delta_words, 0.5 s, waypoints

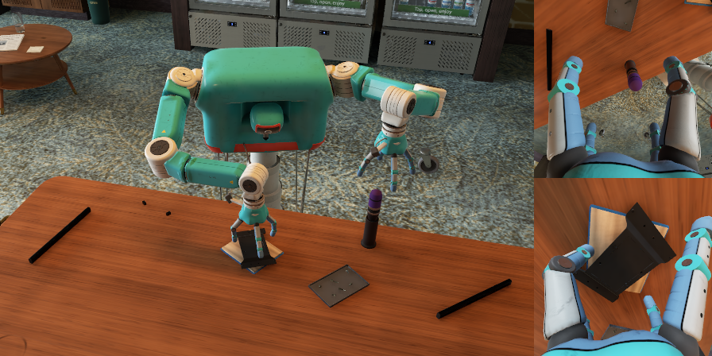R -30 1092 1227, -1 100 2, 97 0 23, 100, tips 0 -57 123, 96 0 109, 0 56 123, -94 0 110. L 334 854 1225, 0 100 0, -100 0 -8, 126, tips 0 73 123, 73 0 123, 0 -73 123, -73 0 123. Base. Camera 1156, 0 58 81, 100 -1 0

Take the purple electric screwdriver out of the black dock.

R left 46 up 181 away 16 tipnear 1 open 1t500500500i500500500m500500500r498500498 L right 0 B500500500
